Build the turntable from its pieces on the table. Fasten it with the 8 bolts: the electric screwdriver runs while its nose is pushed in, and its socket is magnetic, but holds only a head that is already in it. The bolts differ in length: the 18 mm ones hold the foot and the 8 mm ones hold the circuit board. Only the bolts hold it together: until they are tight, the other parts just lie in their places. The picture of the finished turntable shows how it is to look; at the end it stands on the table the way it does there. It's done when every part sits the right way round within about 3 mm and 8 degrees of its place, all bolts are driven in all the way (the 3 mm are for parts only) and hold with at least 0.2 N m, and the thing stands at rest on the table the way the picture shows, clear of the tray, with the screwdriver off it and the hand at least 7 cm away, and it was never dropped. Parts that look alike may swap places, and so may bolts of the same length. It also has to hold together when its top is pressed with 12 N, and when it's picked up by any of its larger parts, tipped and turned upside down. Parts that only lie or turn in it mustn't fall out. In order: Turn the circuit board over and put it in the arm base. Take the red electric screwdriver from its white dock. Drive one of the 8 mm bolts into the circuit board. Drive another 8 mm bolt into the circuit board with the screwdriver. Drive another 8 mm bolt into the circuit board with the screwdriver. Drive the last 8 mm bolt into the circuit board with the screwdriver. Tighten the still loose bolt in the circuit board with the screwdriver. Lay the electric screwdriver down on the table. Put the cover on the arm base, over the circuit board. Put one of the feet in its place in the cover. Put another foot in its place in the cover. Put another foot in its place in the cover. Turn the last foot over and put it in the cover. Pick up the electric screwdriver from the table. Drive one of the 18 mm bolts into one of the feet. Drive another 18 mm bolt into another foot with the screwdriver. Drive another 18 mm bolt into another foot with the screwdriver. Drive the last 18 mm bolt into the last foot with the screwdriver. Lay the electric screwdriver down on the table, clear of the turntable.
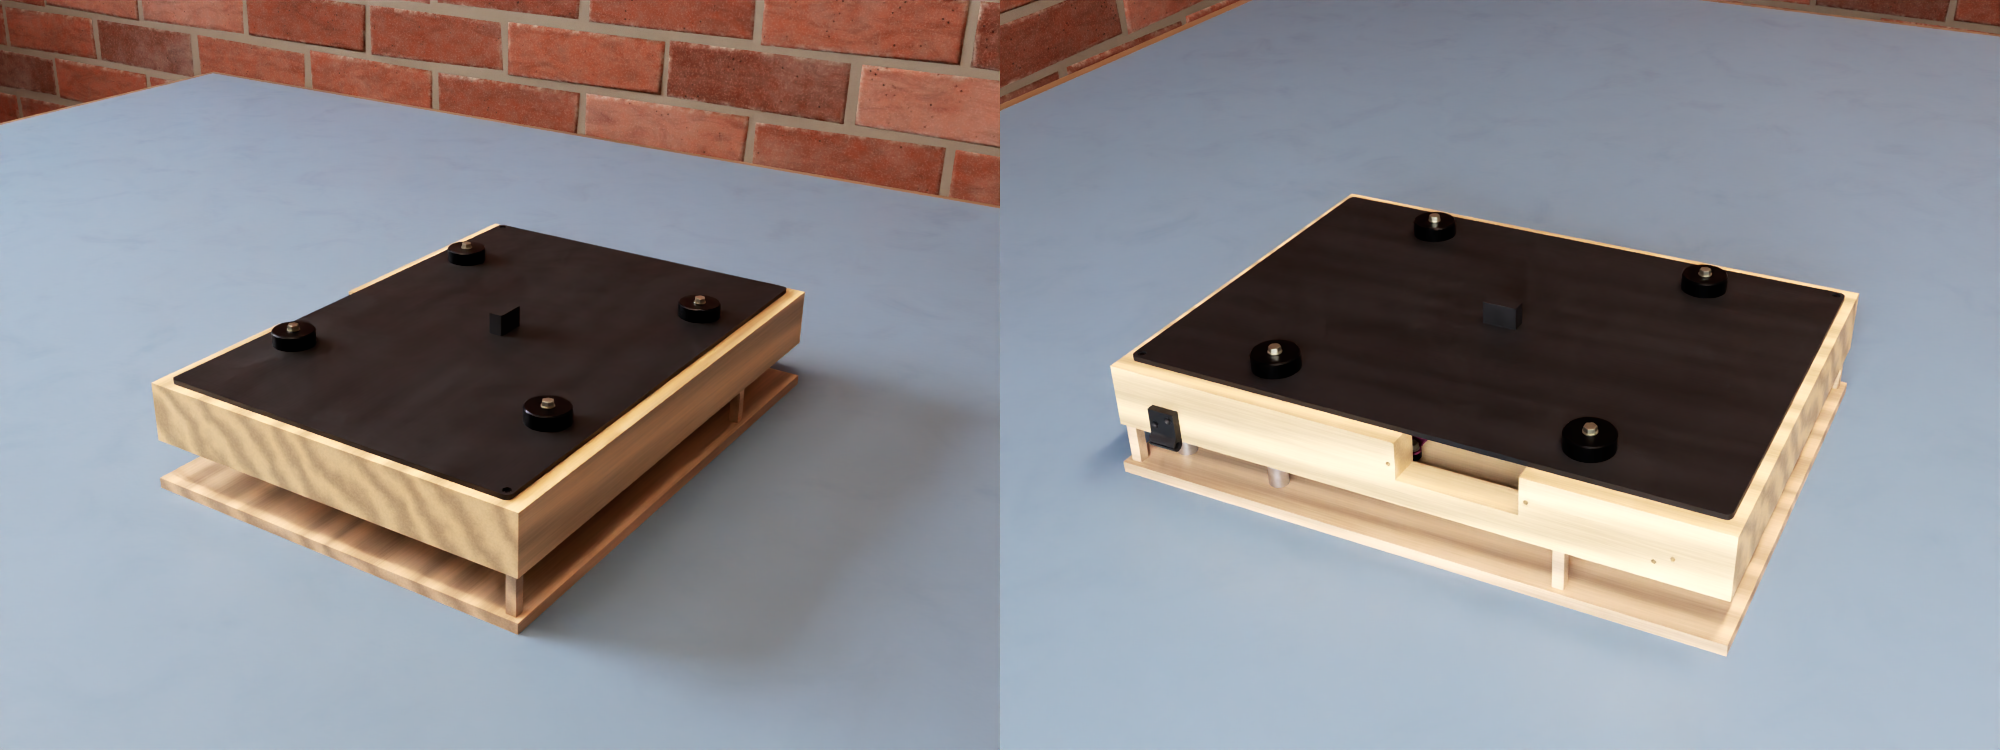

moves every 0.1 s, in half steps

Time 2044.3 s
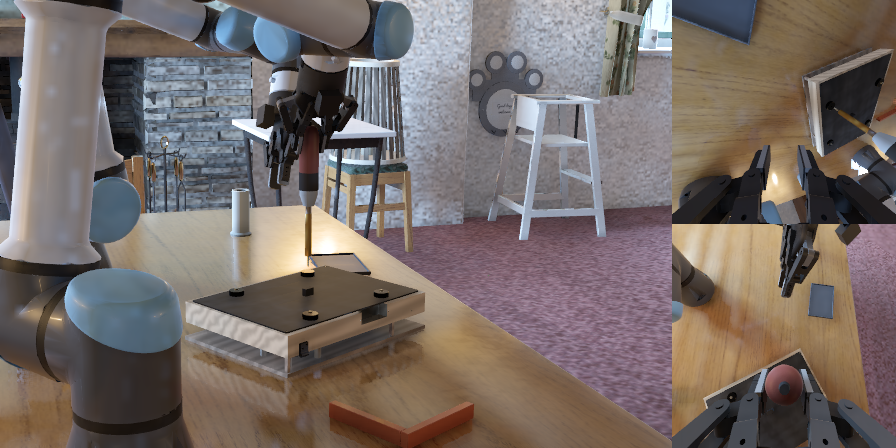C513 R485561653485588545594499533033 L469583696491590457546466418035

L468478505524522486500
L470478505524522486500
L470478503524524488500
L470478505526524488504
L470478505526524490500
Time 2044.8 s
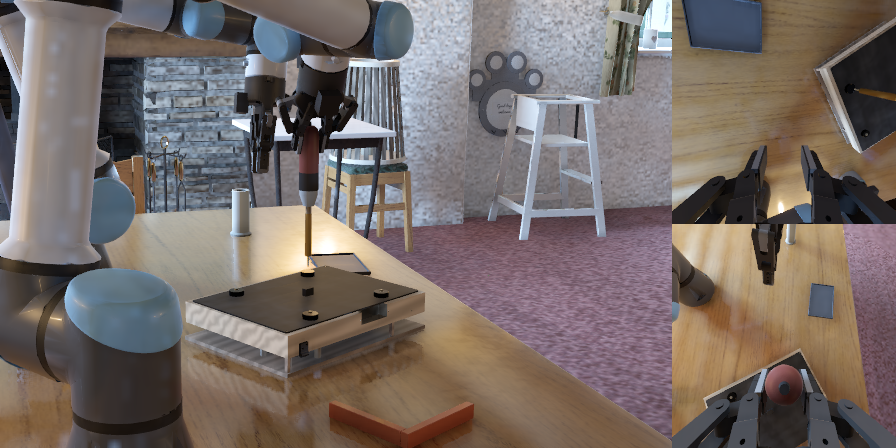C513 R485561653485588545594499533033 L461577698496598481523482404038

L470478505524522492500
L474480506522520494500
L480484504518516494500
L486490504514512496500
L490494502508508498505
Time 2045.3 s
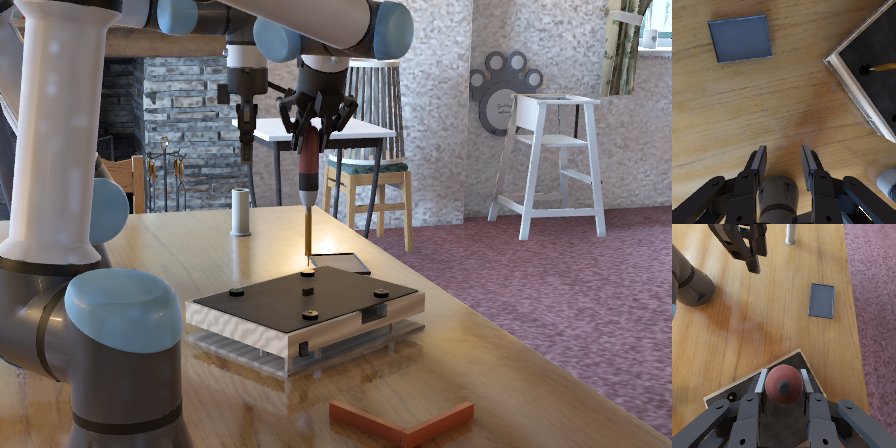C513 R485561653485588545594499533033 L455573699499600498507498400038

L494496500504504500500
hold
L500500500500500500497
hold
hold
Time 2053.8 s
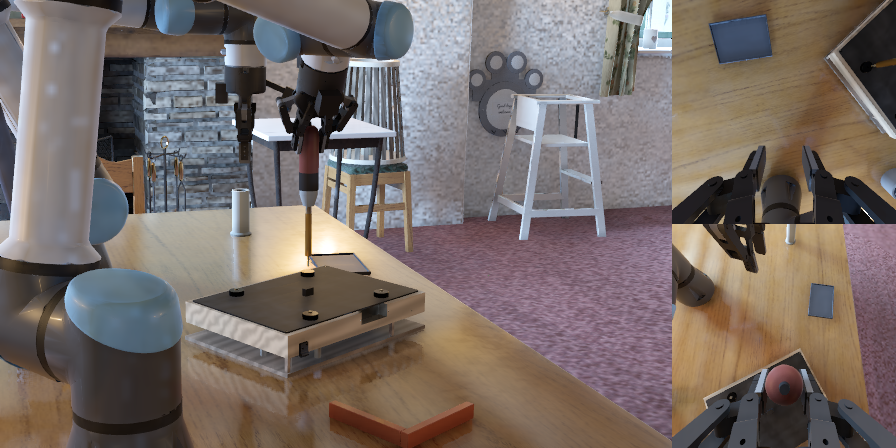C513 R485561653485588544594499533033 L455573699500600499506499400040

hold
hold
hold
hold
hold
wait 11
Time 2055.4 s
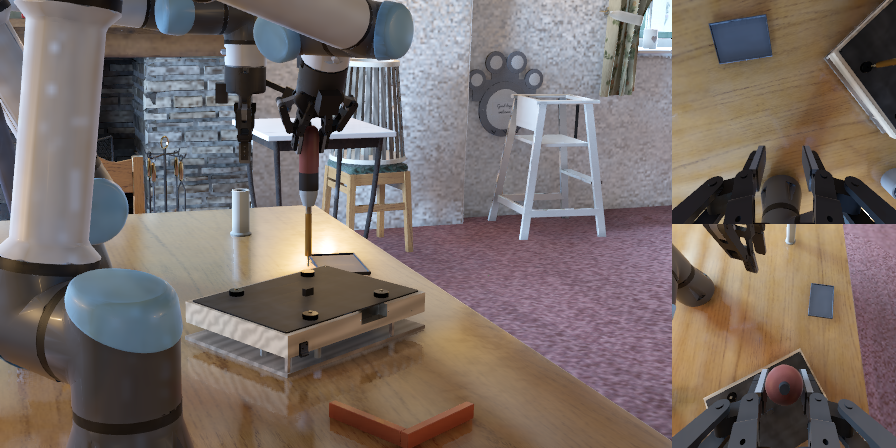C513 R485561653485588544594499533033 L455573699500600499506499400040

hold
hold
hold
hold
hold
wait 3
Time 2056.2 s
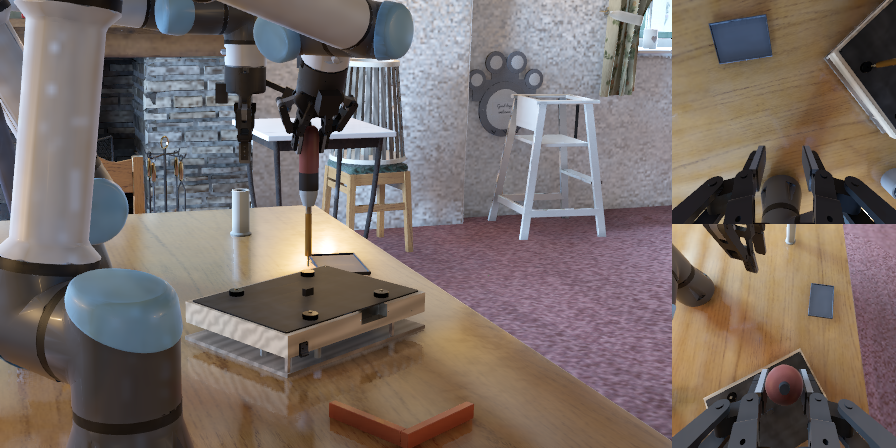C513 R485561653485588544594499533033 L455573699500600499506499400040

hold
hold
hold
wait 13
R500500500
R500504502
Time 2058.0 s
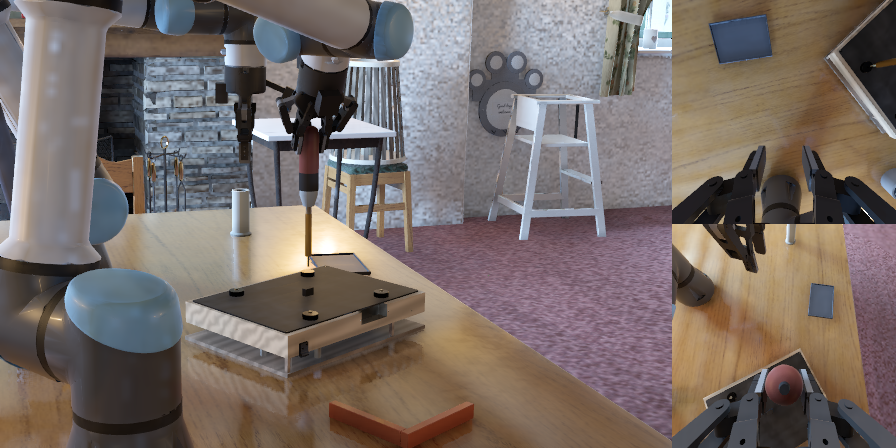C513 R485561653485588545594499533033 L455573699500600499506499400040

R498506502
R498506502
R500504500
R502504500
R502504500
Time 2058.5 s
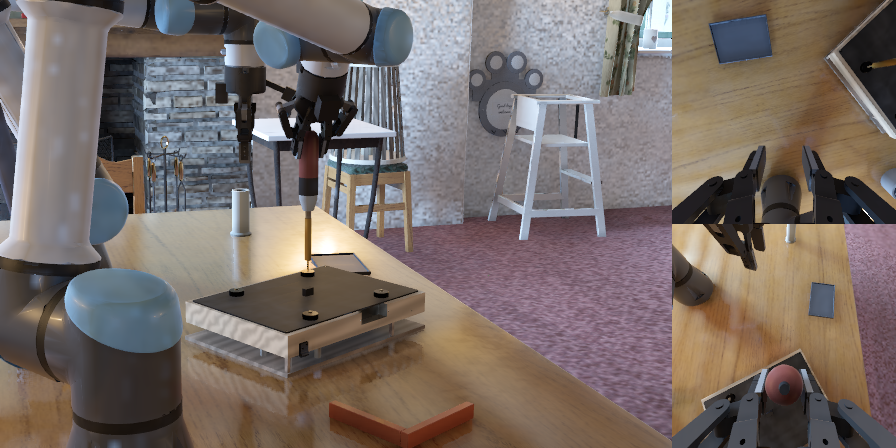C513 R485563653485588545594499533033 L455573699500600499506499400040

R500504500
R500506498
R500506498
R500506500
R500504500
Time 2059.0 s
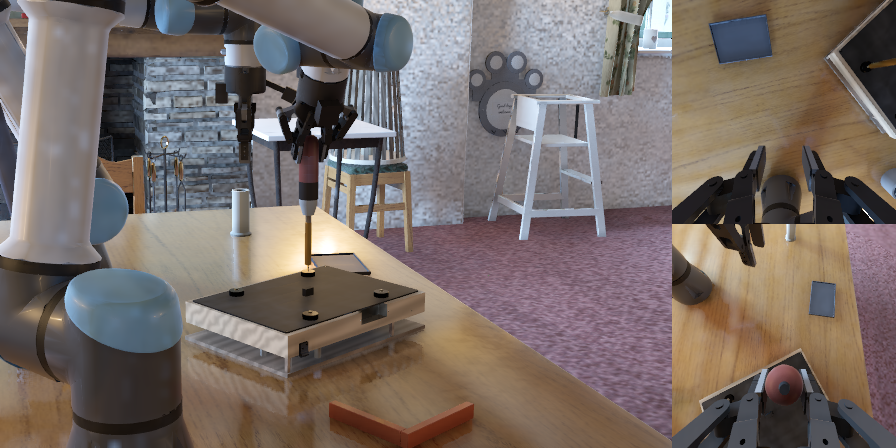C513 R485565653485588544594499533033 L455573699500600499506499400040

R500504500
R500504500
hold
hold
hold
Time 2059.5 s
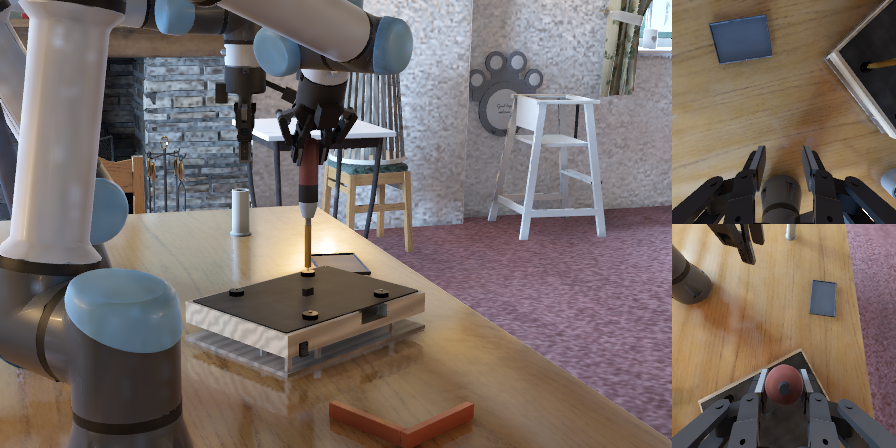C513 R485566653485588544594499533033 L455573699500600499506499400040

hold
hold
hold
hold
hold
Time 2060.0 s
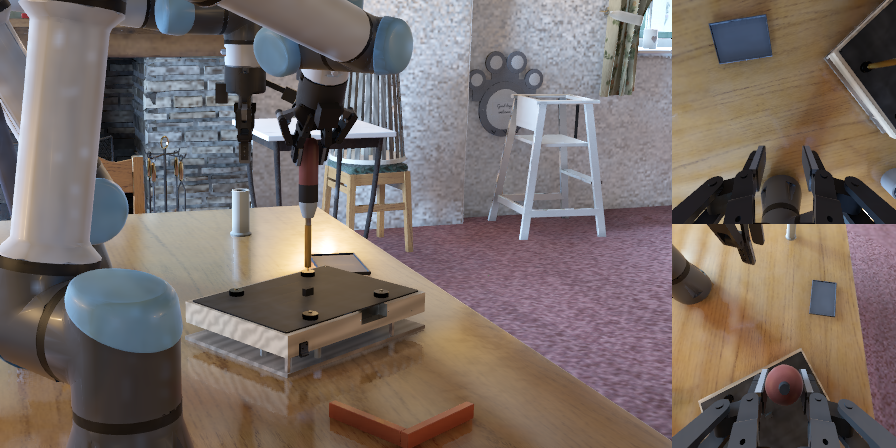C513 R485566653485588544594499533033 L455573699500600499506499400040

hold
hold
hold
hold
hold
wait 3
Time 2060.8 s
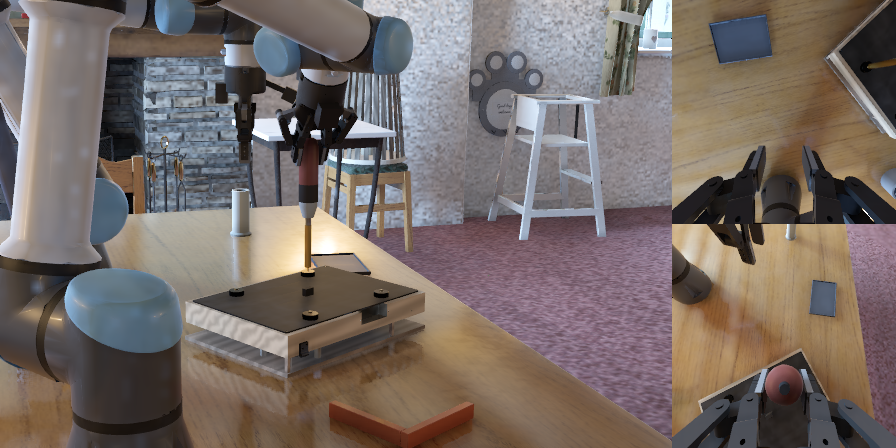C513 R485566653485588544594499533033 L455573699500600499506499400040

hold
hold
hold
hold
hold
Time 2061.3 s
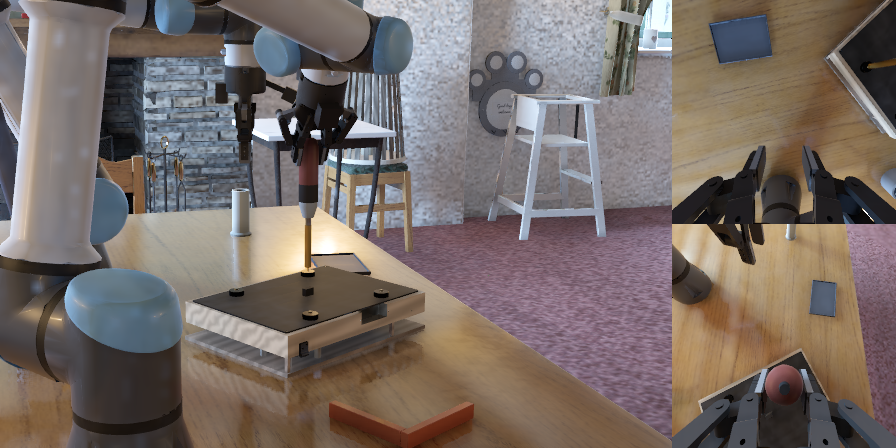C513 R485566653485588544594499533033 L455573699500600499506499400040

hold
hold
hold
hold
hold
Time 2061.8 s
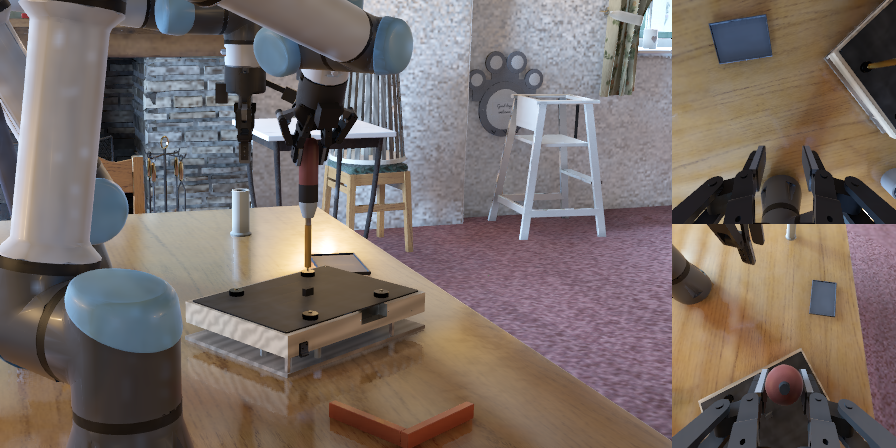C513 R485566653485588544594499533033 L455573699500600499506499400040

hold
hold
hold
hold
hold
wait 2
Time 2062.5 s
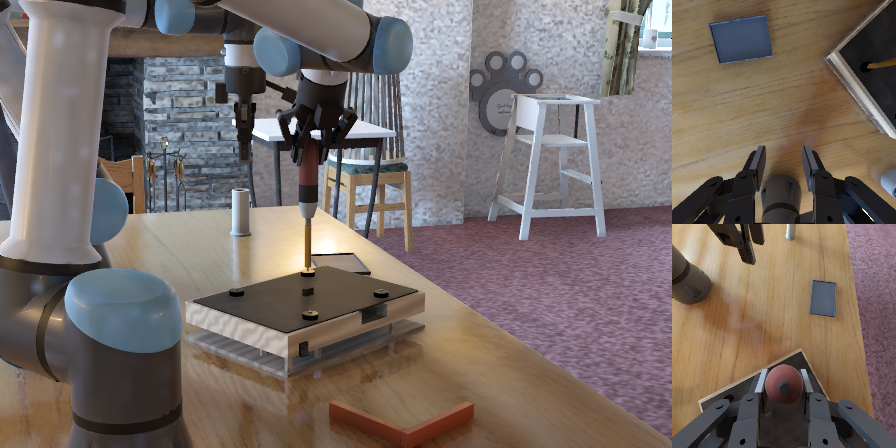C513 R485566653485588544594499533033 L455573699500600499506499400040

hold
hold
hold
hold
hold
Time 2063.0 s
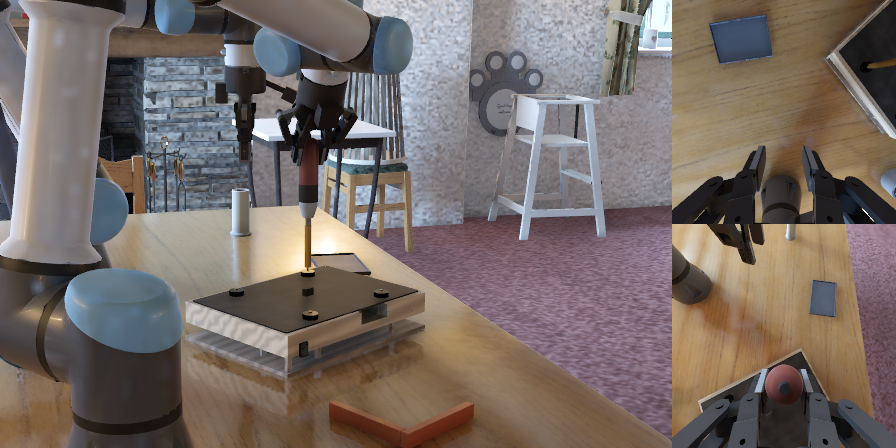C513 R485566653485588544594499533033 L455573699500600499506499400040

hold
hold
hold
hold
hold
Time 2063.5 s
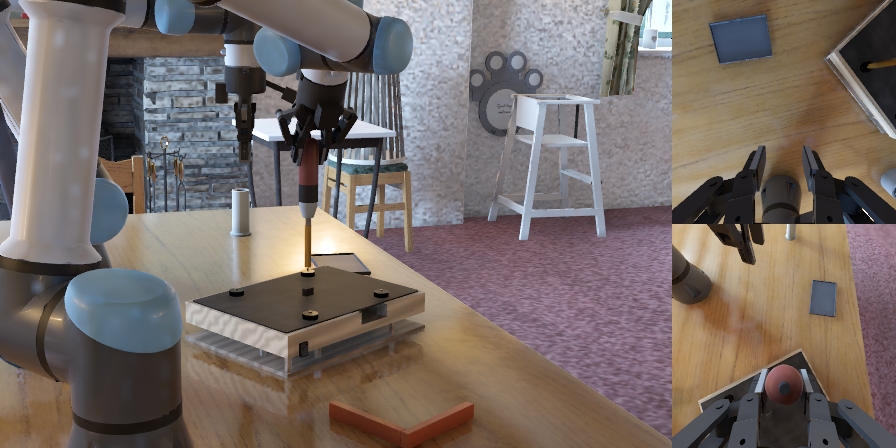C513 R485566653485588544594499533033 L455573699500600499506499400040

hold
hold
hold
hold
hold
hold
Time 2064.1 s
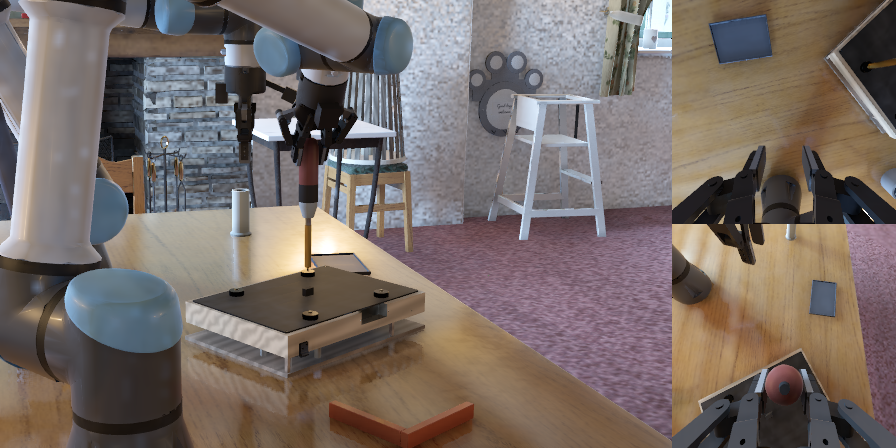C513 R485566653485588544594499533033 L455573699500600499506499400040

hold
hold
hold
hold
hold
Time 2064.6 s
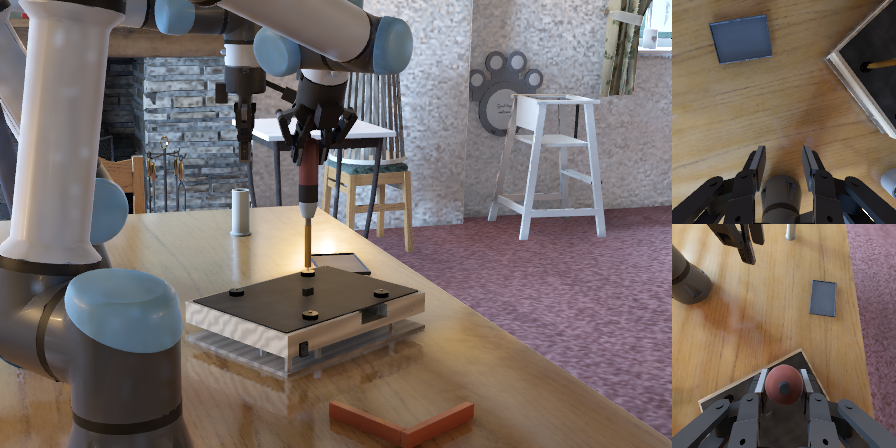C513 R485566653485588544594499533033 L455573699500600499506499400040

hold
hold
hold
hold
hold
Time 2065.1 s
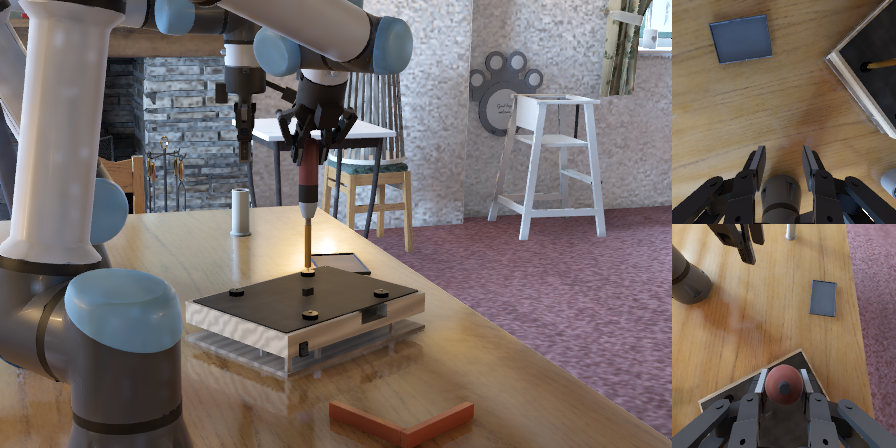C513 R485566653485588544594499533033 L455573699500600499506499400040

hold
hold
hold
hold
hold
hold
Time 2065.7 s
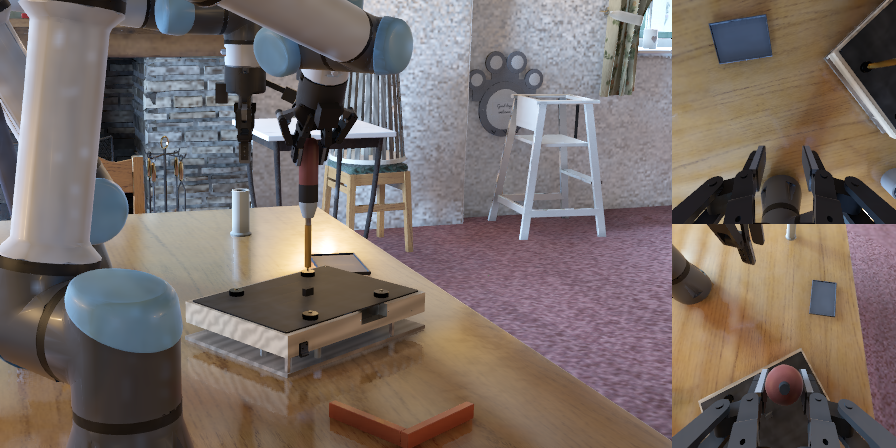C513 R485566653485588544594499533033 L455573699500600499506499400040

hold
hold
hold
hold
hold
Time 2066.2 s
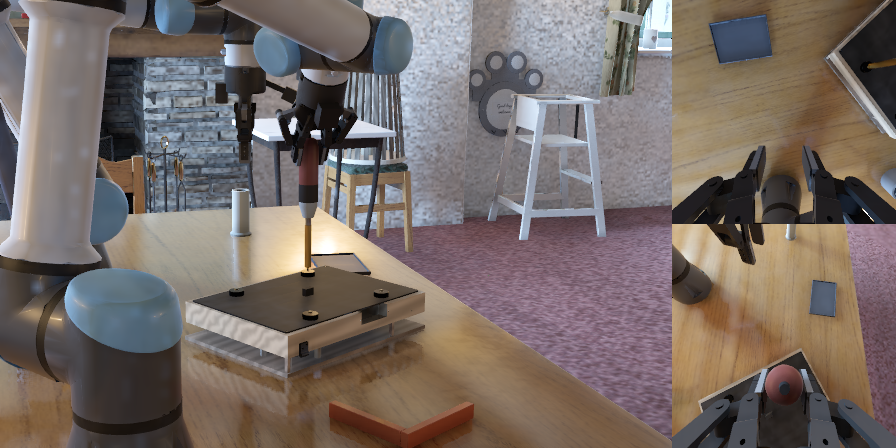C513 R485566653485588544594499533033 L455573699500600499506499400040

hold
hold
hold
hold
hold
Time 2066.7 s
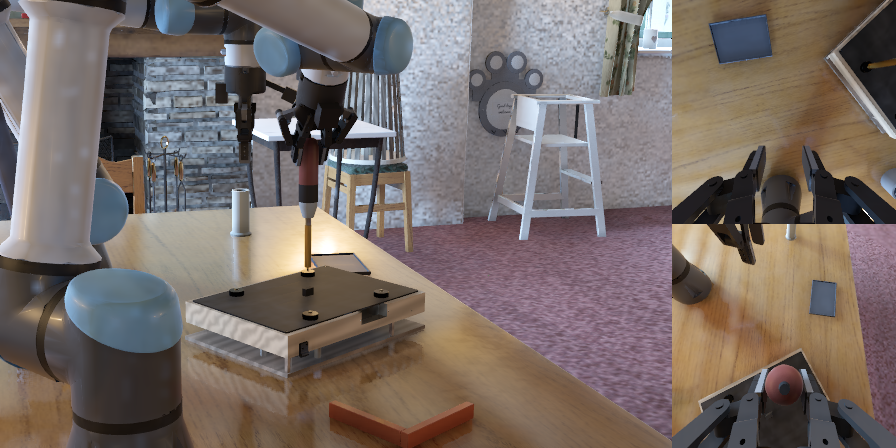C513 R485566653485588544594499533033 L455573699500600499506499400040

hold
hold
hold
hold
hold
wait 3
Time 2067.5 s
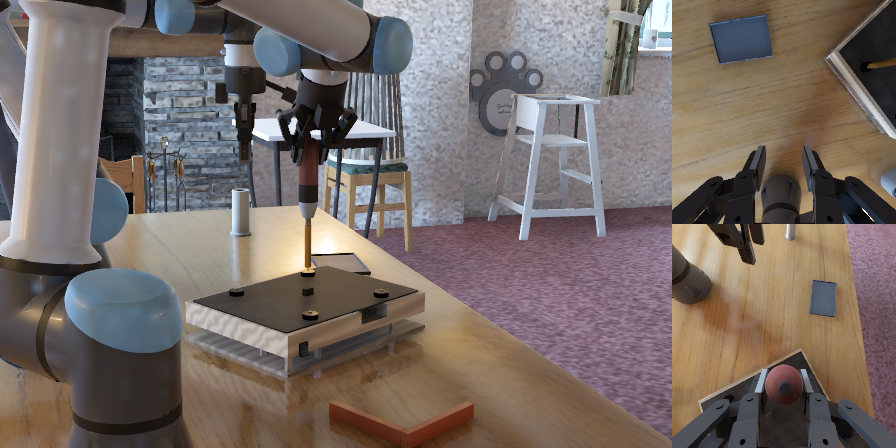C513 R485566653485588544594499533033 L455573699500600499506499400040

hold
hold
hold
hold
hold
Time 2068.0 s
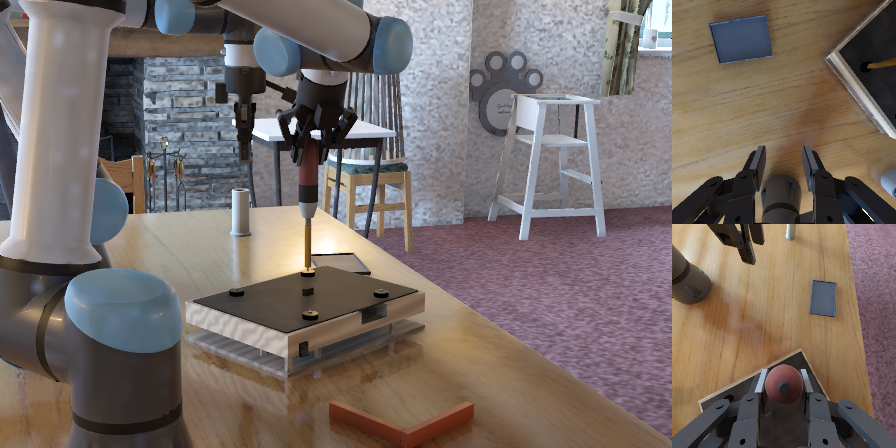C513 R485566653485588544594499533033 L455573699500600499506499400040

hold
hold
hold
hold
hold
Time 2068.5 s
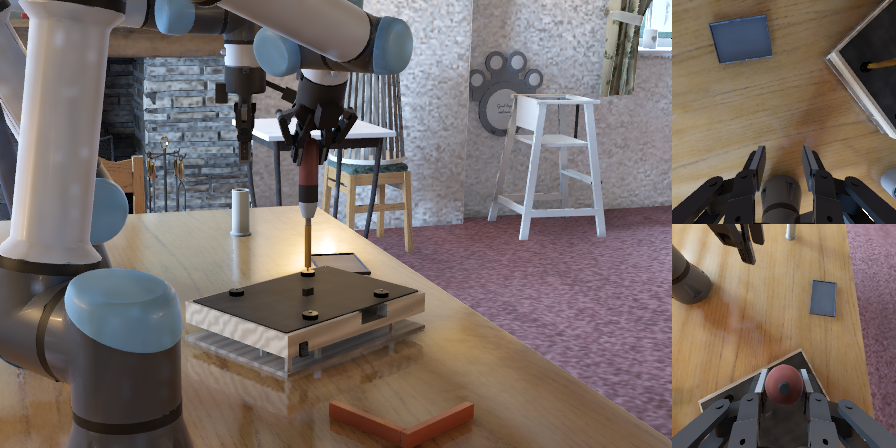C513 R485566653485588544594499533033 L455573699500600499506499400040

hold
hold
hold
hold
hold
hold
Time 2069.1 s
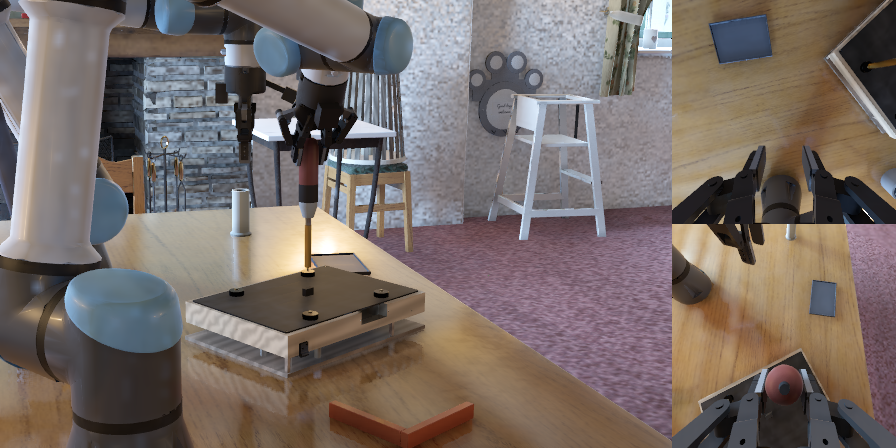C513 R485566653485588544594499533033 L455573699500600499506499400040

hold
hold
hold
hold
hold
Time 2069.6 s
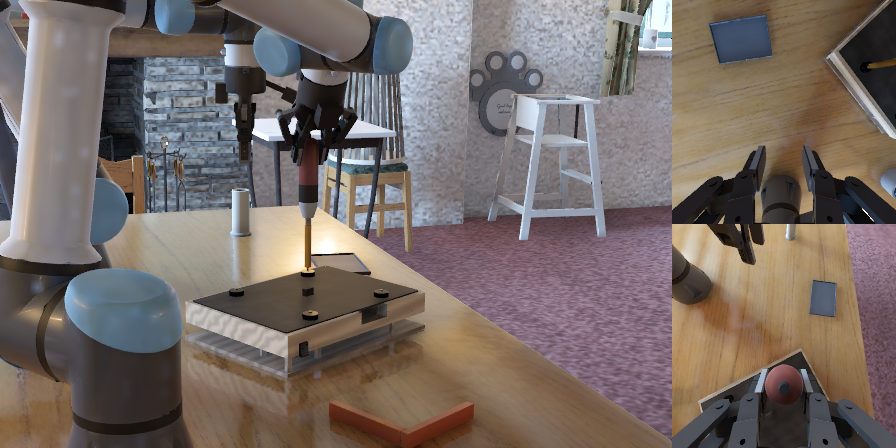C513 R485566653485588544594499533033 L455573699500600499506499400040

hold
hold
hold
hold
hold
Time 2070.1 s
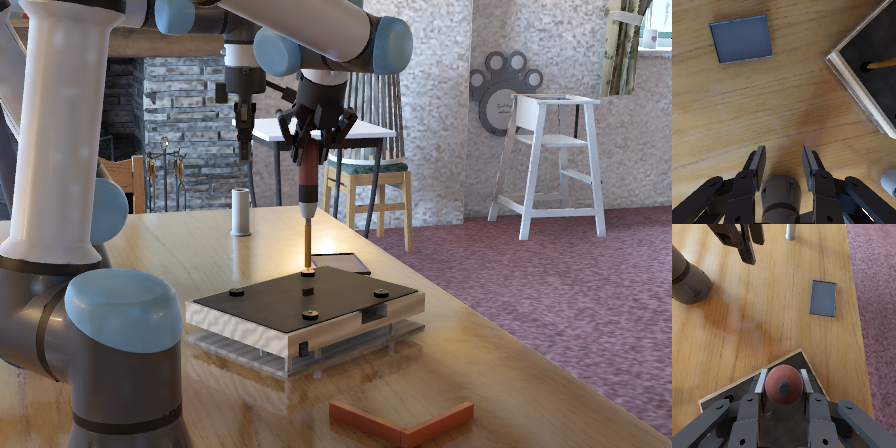C513 R485566653485588544594499533033 L455573699500600499506499400040

hold
hold
hold
hold
hold
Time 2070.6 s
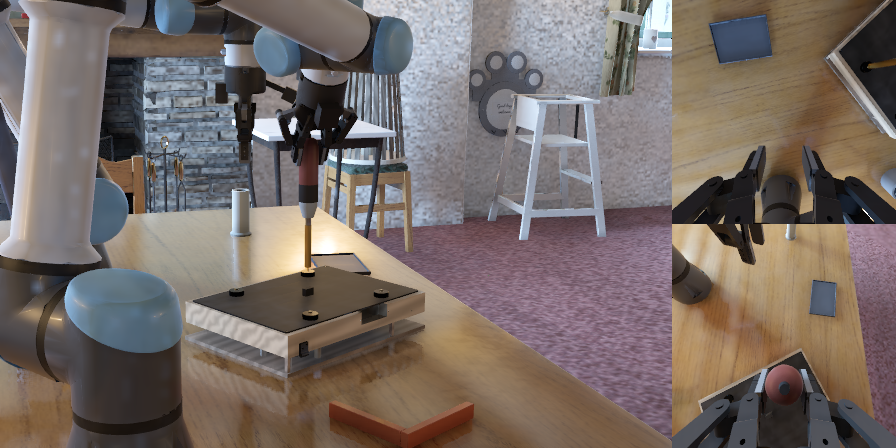C513 R485566653485588544594499533033 L455573699500600499506499400040

hold
hold
hold
hold
R500500500
R500504500
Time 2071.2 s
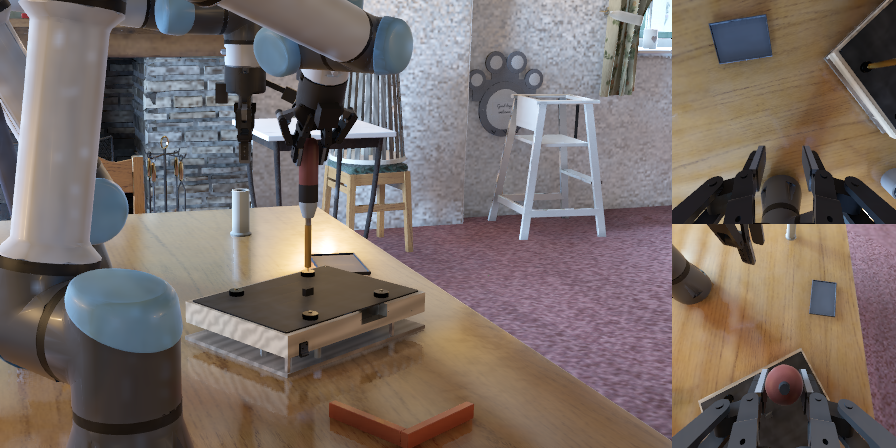C513 R485566653485588544594499533033 L455573699500600499506499400040

R500510500
hold
R500508500
R500508500
R500510500
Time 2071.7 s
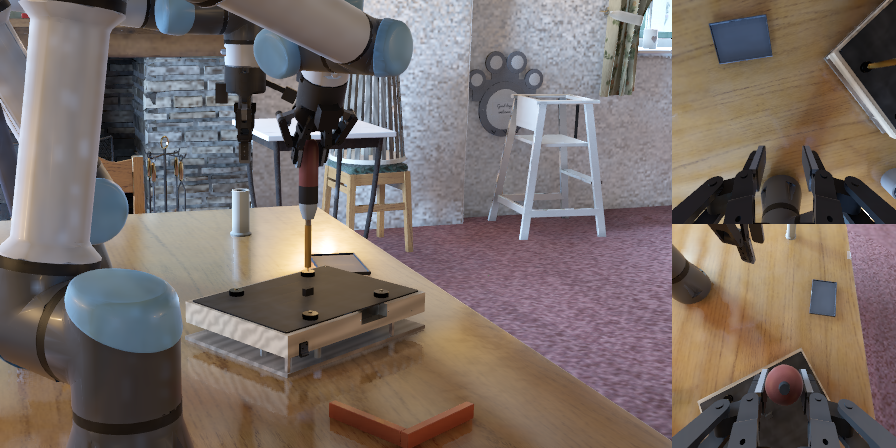C513 R485566653485588544594499533033 L455573699500600499506499400040

hold
hold
R500510500
hold
hold
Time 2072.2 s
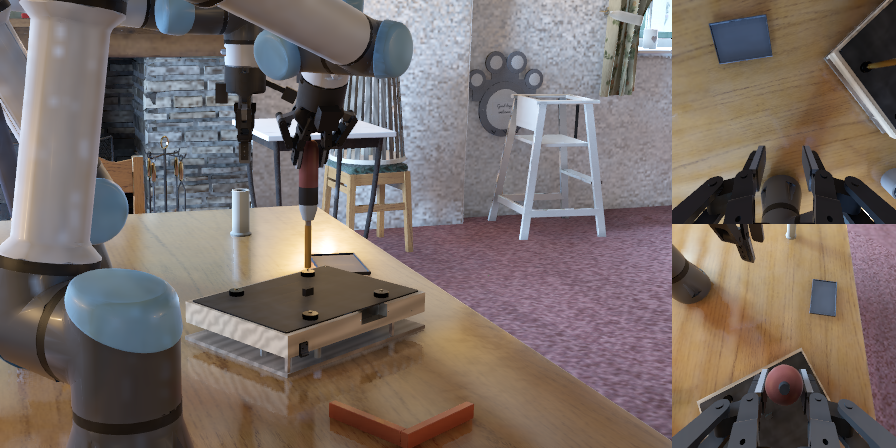C513 R485567653485588544594499533033 L455573699500600499506499400040

hold
R500510500
hold
hold
R500510500
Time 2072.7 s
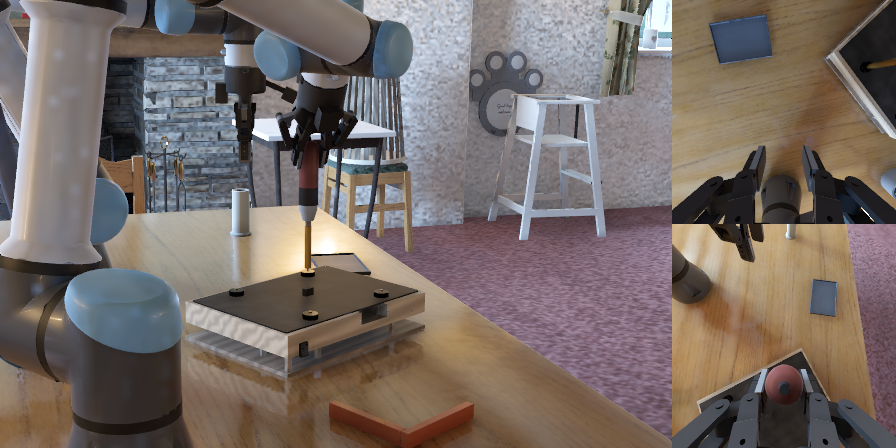C513 R485567653485588544594499533033 L455573699500600499506499400040

hold
hold
R500510500
hold
R500510500
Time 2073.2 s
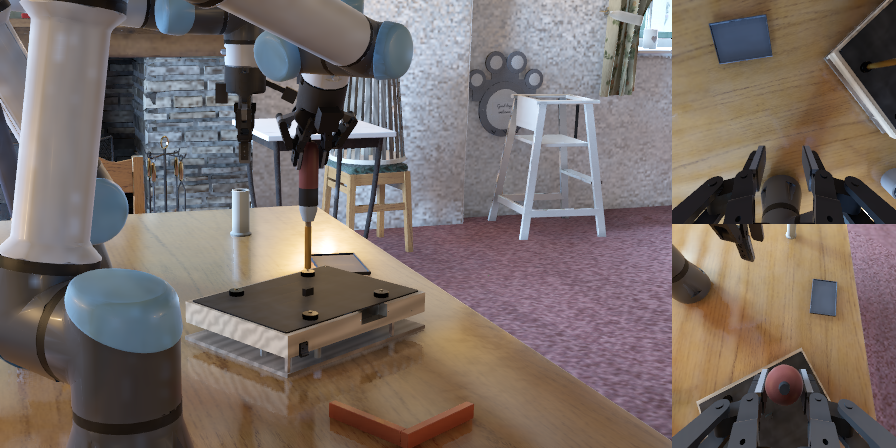C513 R485567653485588544594499533033 L455573699500600499506499400040

hold
R500510500
hold
R500510500
hold
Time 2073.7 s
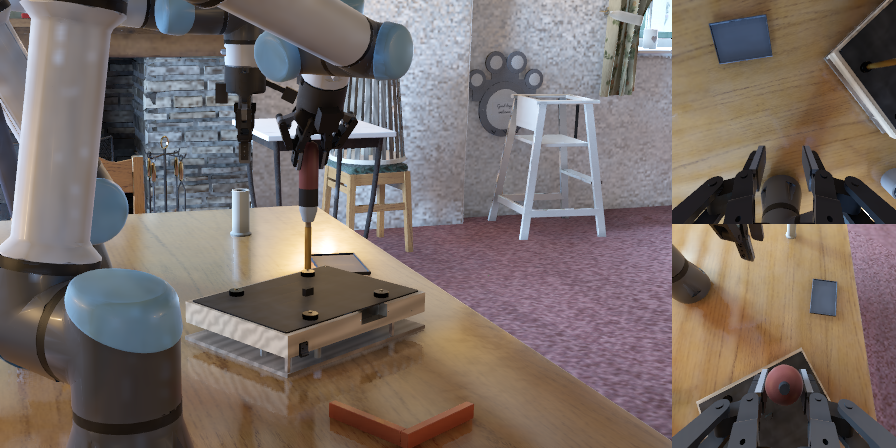C513 R485567653485588544594499533033 L455573699500600499506499400040

R500510500
hold
R500510500
hold
R500510500
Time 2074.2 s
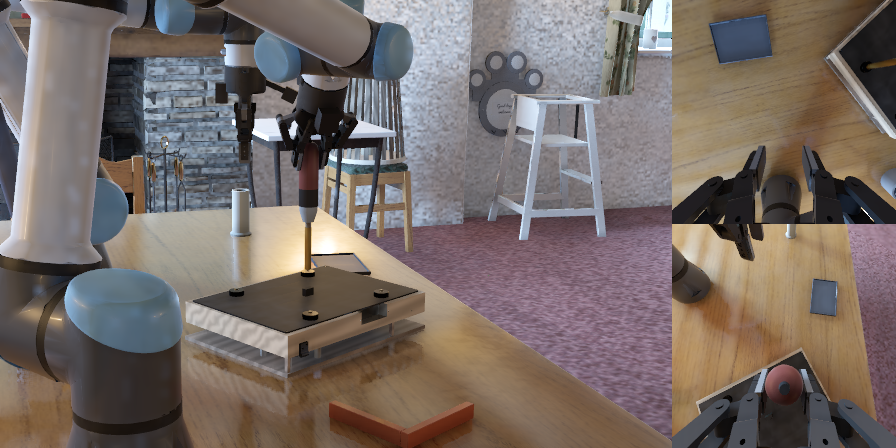C513 R485568653485588544594499533033 L455573699500600499506499400040

hold
R500512500
hold
R500510500
hold
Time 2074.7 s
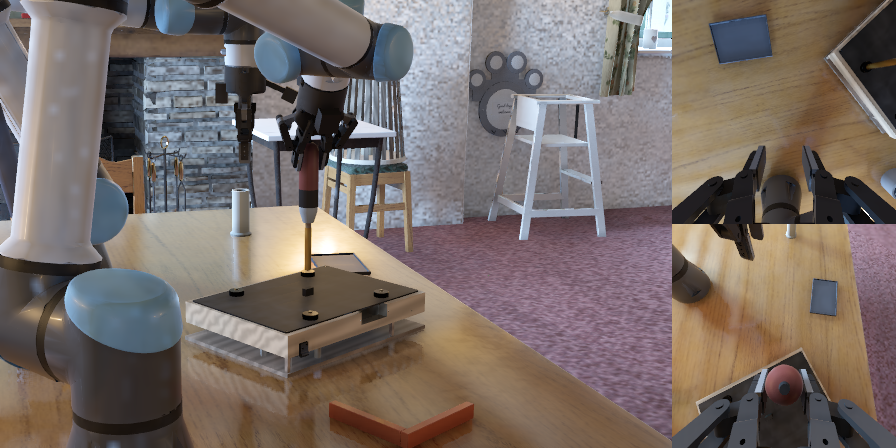C513 R485568653485588544594499533033 L455573699500600499506499400040

hold
hold
hold
R500510500
hold
